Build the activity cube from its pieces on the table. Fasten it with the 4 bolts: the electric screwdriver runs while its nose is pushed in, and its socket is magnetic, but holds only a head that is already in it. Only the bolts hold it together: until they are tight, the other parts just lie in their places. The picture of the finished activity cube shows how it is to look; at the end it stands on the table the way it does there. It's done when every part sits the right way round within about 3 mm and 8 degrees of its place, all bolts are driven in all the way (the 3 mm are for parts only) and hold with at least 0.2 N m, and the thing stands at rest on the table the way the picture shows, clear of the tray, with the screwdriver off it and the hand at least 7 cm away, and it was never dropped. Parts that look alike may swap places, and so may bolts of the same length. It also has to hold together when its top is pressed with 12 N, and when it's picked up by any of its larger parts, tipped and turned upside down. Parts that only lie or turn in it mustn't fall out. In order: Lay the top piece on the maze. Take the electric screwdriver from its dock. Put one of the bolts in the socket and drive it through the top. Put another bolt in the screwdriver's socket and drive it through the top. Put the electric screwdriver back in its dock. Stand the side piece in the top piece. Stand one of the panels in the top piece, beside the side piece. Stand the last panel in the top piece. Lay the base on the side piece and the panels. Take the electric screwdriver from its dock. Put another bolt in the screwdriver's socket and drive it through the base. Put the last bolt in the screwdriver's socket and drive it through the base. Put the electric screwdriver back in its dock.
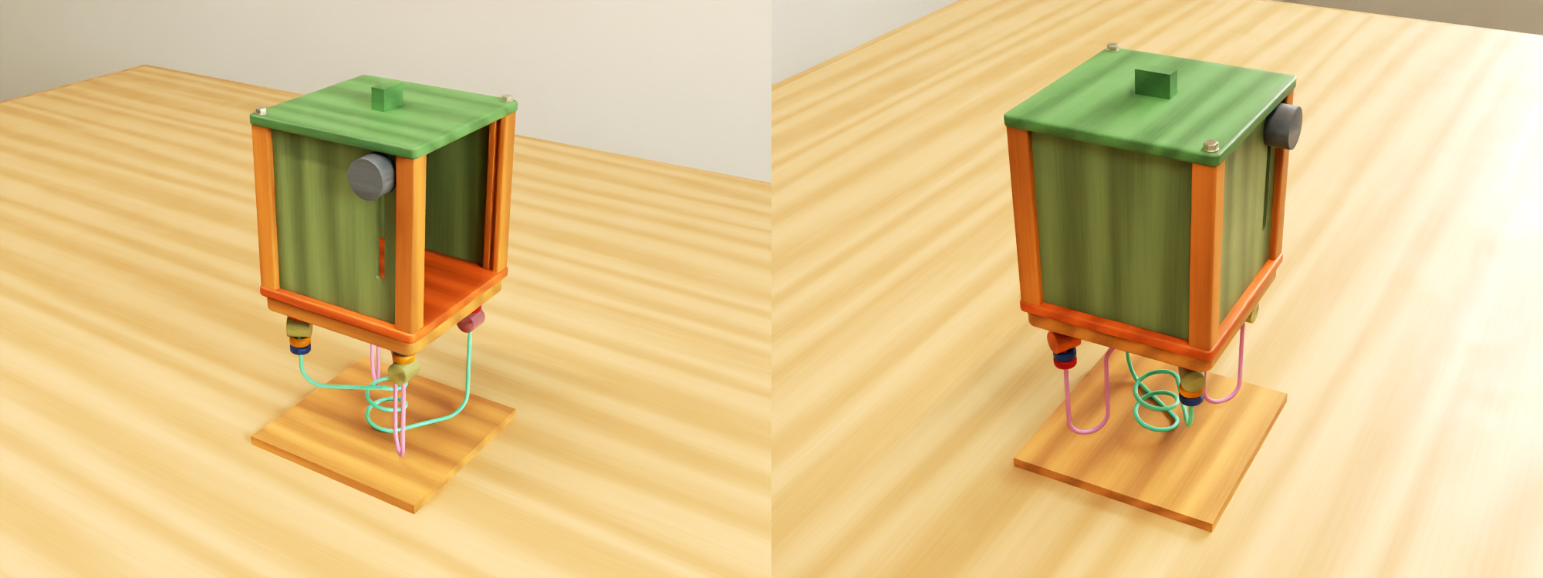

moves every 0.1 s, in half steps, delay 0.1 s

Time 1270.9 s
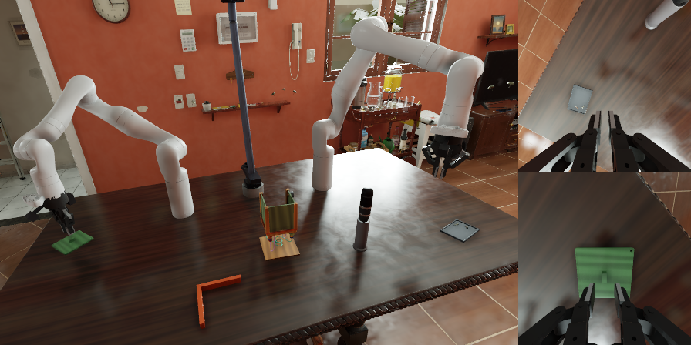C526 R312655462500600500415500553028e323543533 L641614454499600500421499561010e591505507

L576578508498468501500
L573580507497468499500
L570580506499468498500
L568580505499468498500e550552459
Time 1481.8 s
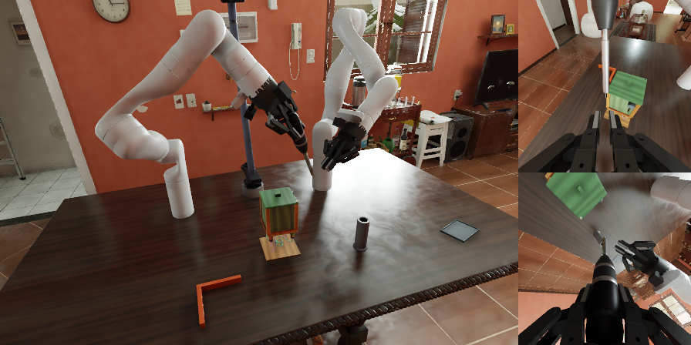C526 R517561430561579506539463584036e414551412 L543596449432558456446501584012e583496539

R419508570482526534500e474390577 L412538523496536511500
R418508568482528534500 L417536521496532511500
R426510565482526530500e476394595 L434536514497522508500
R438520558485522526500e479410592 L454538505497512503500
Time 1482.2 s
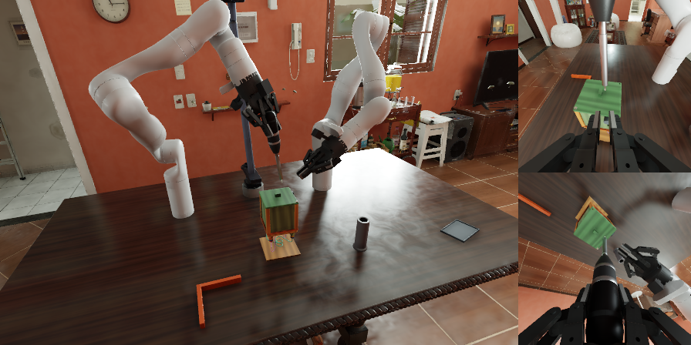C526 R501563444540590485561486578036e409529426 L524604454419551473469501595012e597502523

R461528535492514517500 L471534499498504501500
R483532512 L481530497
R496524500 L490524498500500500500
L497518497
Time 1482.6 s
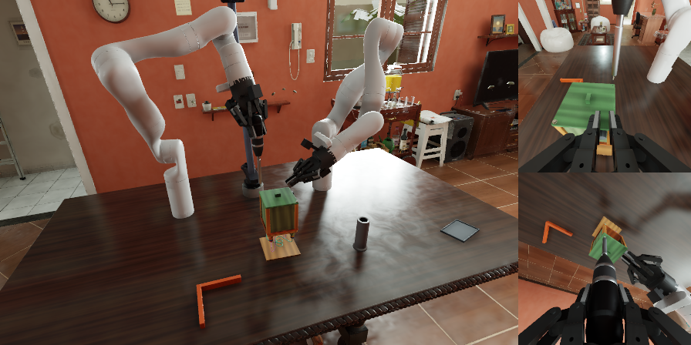C526 R492568452527593474571500571036e406518438 L517611454416550477475502597012e603508512

R501498502 L500512500
L498512501
L501512502
hold
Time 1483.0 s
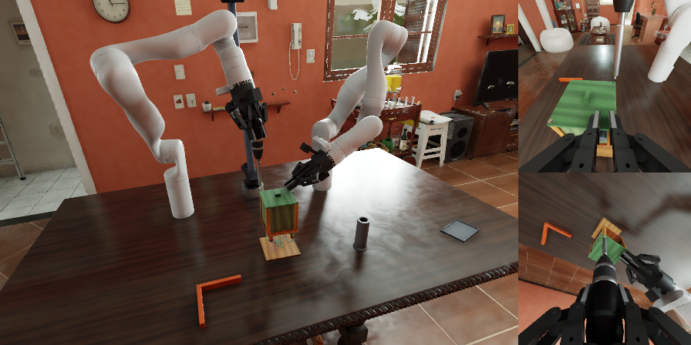C526 R492570453527593475570499571036e405518438 L516614454416549477475502597012e605510509

hold
hold
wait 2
R500498500498500501500
hold
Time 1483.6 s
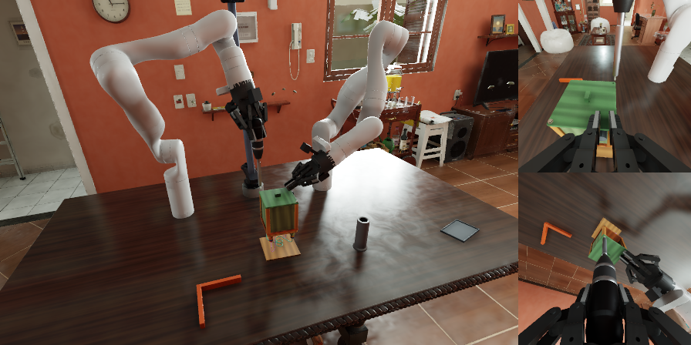C526 R492570453527593475570499571036e406518438 L516614454416548477475502597012e606510509

hold
hold
hold
hold
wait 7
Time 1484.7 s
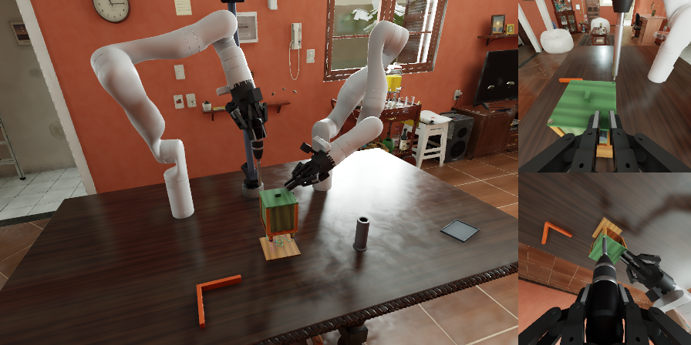C526 R492570453526593474570500571036e406518438 L516614454416548477475502597012e606510509

hold
hold
hold
hold
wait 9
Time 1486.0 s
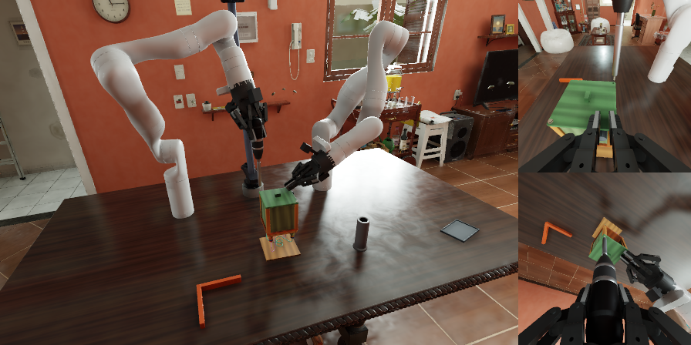C526 R492570453526593474570500571036e406518438 L516614454416548477475502597012e606510509

hold
hold
hold
hold
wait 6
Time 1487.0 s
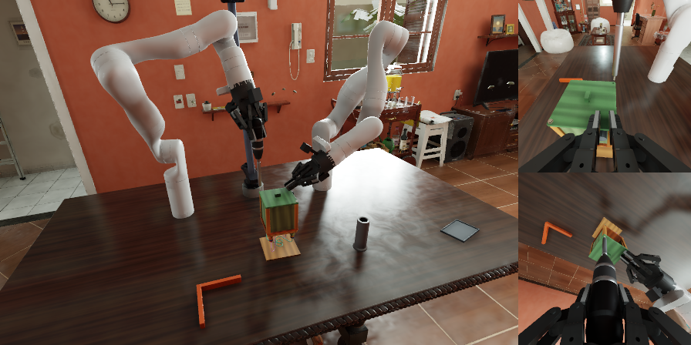C526 R492570453526593474570500571036e406518438 L516614454416548477475502597012e606510509

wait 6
R500500500
R501504497
R501506497
R501506497
R500504500
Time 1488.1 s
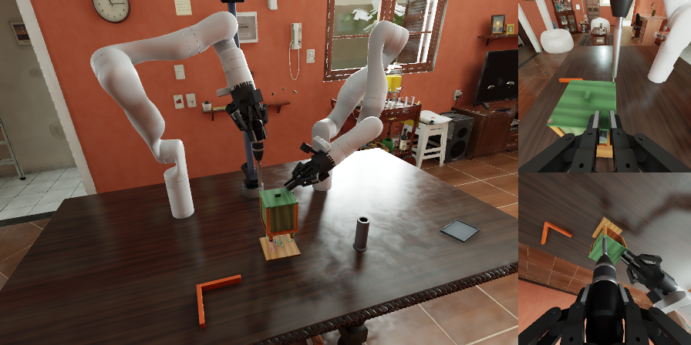C526 R492571452526593474570500571036e406518438 L516614454416548477475502597012e606510509

R498504501
R498504501
R500504500
R500504500
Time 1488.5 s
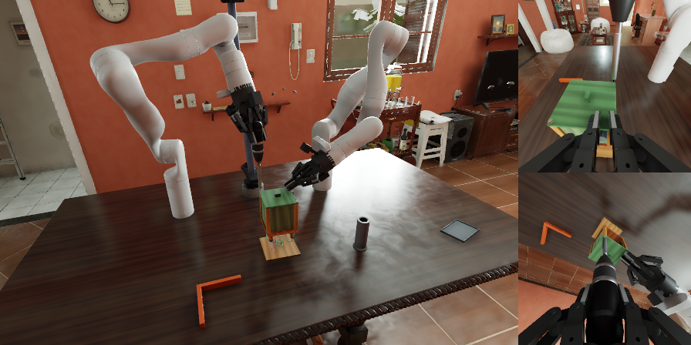C526 R492572452526593474570500571036e406519437 L516614454416548477475502597012e606510509

hold
hold
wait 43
R500502500
R500508500
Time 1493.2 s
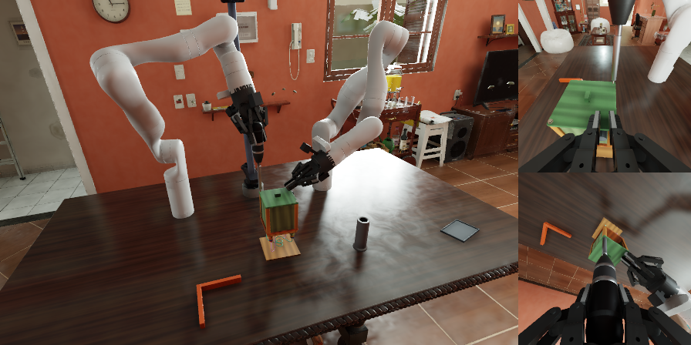C526 R492573452526593474570500571036e406519437 L516614454416548477475502597012e606510509

R500512500
R500512500
R500512500
R500512500
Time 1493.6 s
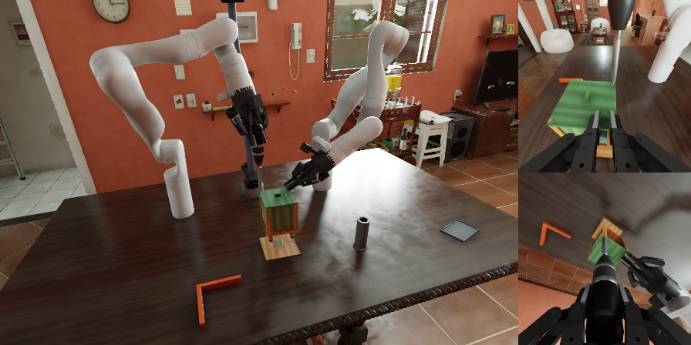C526 R492574452526593474570500571036e406519437 L516614454416548477475502597012e606510509

R500510500
R498510501
R498510501
R497510499
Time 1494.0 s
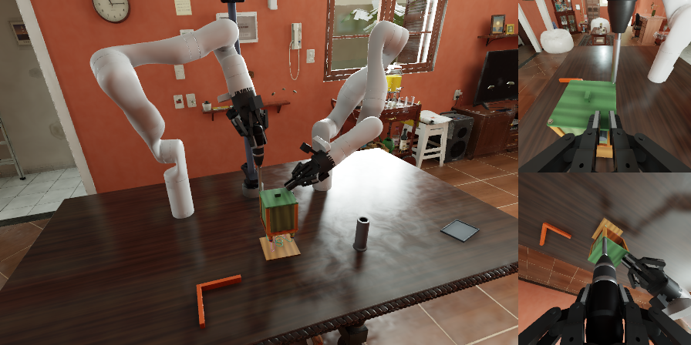C526 R492575452526593473570500571036e406519437 L516614454416548477475502597012e606510509

R499512498
hold
R499514498
R497514499
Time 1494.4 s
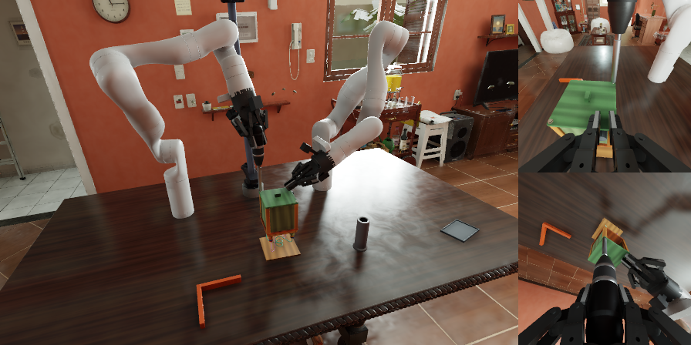C526 R492575452526593474570500571036e406519436 L516614454416548477475502597012e606510509

hold
R497516499
R499516498
hold
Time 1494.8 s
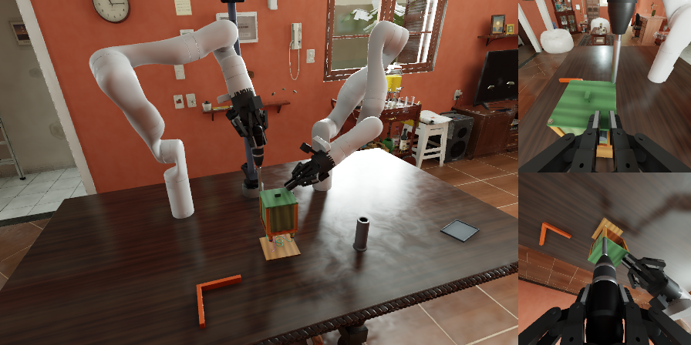C526 R492575453527593473570500571036e405519436 L516614454416548477475502597012e606510509

hold
hold
hold
hold
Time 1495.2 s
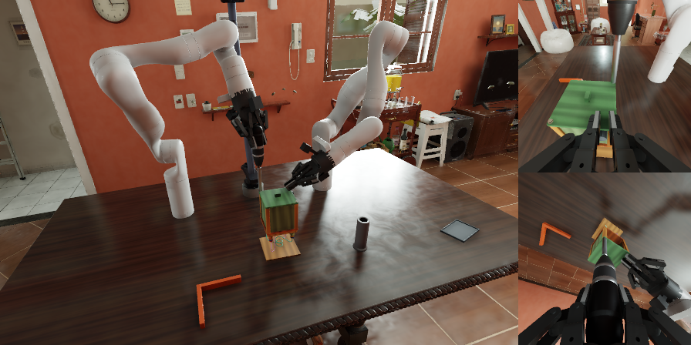C526 R492576453526593473570500571036e405519436 L516614454416548477475502597012e606510509

hold
hold
hold
hold
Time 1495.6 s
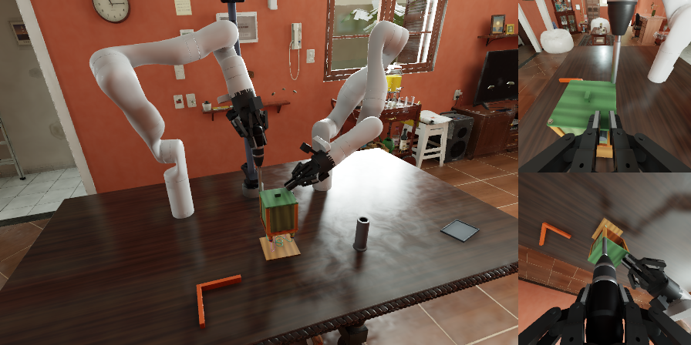C526 R492576453526593473570500571036e405519436 L516614454416548477475502597012e606510509

hold
hold
hold
hold
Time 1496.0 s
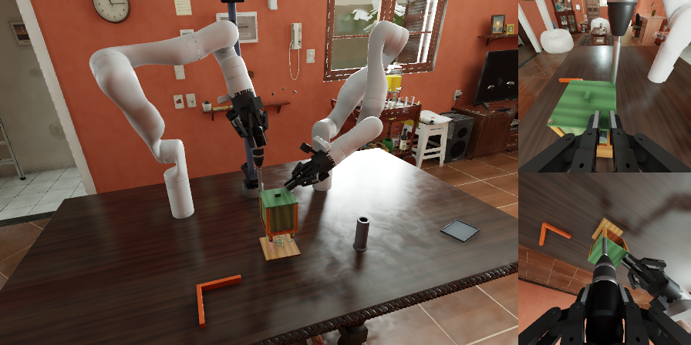C526 R492576452526593474570500571036e405519436 L516614454416548477475502597012e606510509

hold
hold
hold
hold
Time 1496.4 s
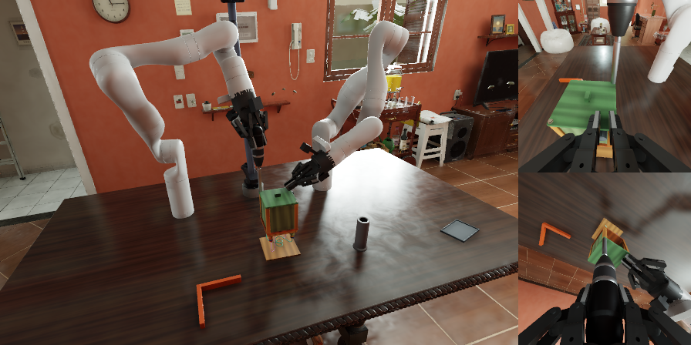C526 R492576452526593474570500571036e405520436 L516614454416548477475502597012e606510509

hold
hold
hold
hold
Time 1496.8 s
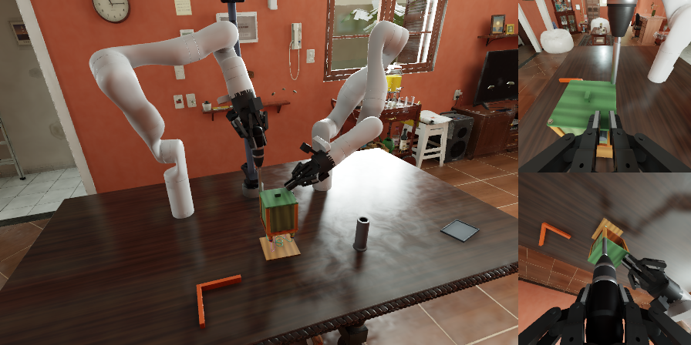C526 R492576452527593474570500571036e405520436 L516614454416548477475502597012e606510509

hold
hold
hold
hold
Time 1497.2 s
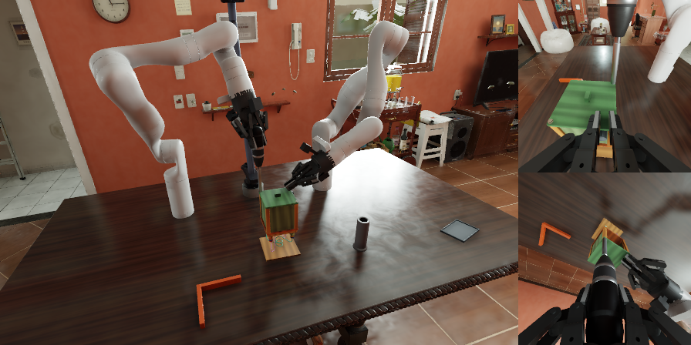C526 R492576452526593474570500571036e405520436 L516614454416548477475502597012e606510509

hold
hold
hold
hold
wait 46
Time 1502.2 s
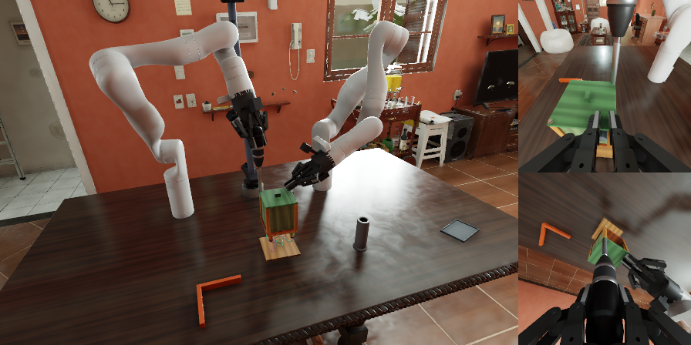C526 R492576452526593474570500571036e405520436 L516614454416548477475502597012e606510509

hold
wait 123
R500498500
R500482500
R500462500
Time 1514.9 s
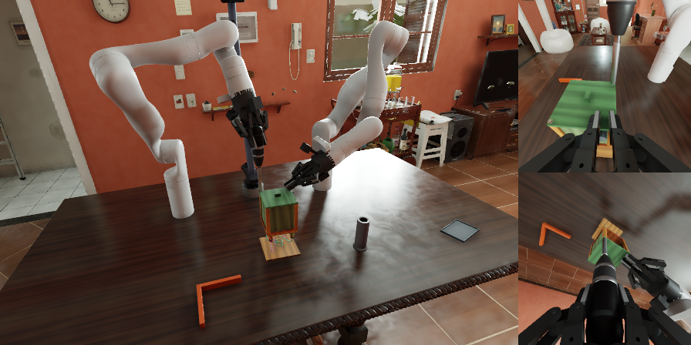C526 R492575452526593474570500571036e405520436 L516614454415548477475502597012e606510509

R502442499
R510440498
R519456498
R533470496500498500500 L510506502
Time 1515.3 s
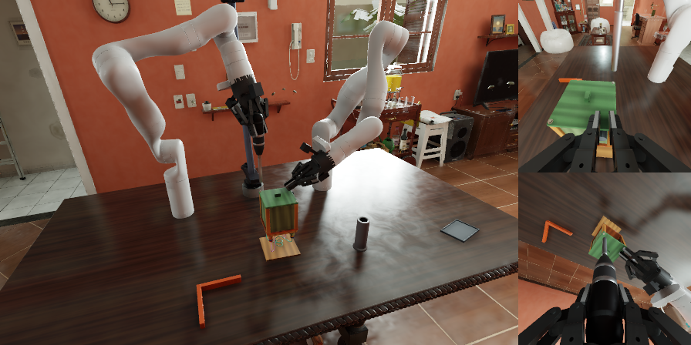C526 R494565452526593474570500571036e406517439 L516614454416548477475502597012e606510509

R547482493e545500502 L521498504
R561496489500496500500 L538486507
R571510487 L549472512498500496500
R579516487499494498500 L564466511496504491500
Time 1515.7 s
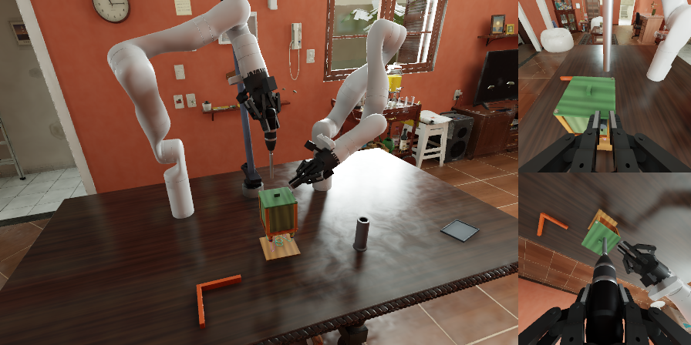C526 R504563450526593475569500573036e416517440 L521612456416549477475502597012e605508512

R581516486499494498500 L575468511491510484500
R586512487499494498500e577522497 L586470508489514479500
R589508483499494498500 L595472507486518473500
R591506484499494498500 L599472507485520470500
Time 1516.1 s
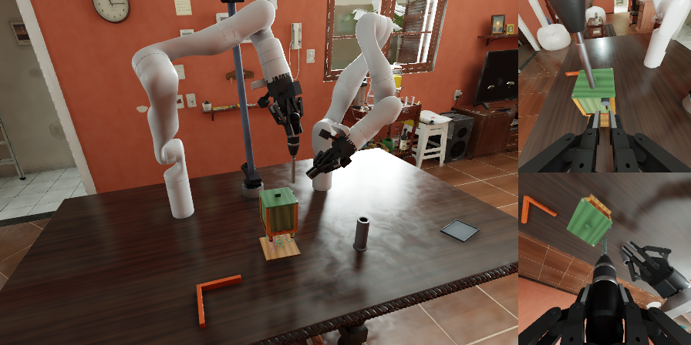C526 R522566447527593476566500575036e431520440 L537605458421557479482512598012e599502525

R592506486499494498500 L601472506485520470500
R591508489499494498500e583528516 L602470508485522470500
R590510487499496498500 L602472508485524470500
R591518484499496498500 L602472508487524471500
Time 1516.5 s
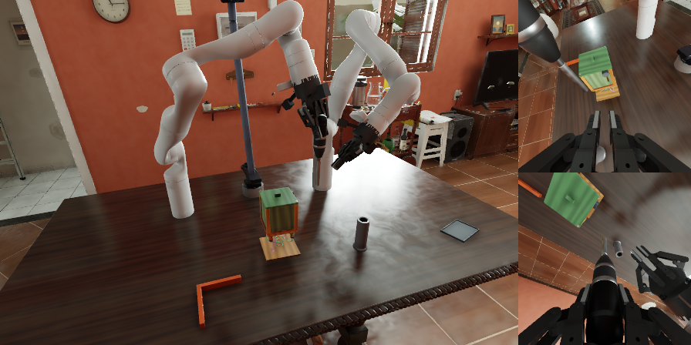C526 R541568444528594478562500578036e448526442 L558599460432571482501526597012e592498534

R590522487499494498500 L604474507489524470500
R588532486497494499500 L602472510490526472500
R586540487497494497500e568544521 L601472511490526472500
R579552485498496496500 L596474510492524473500
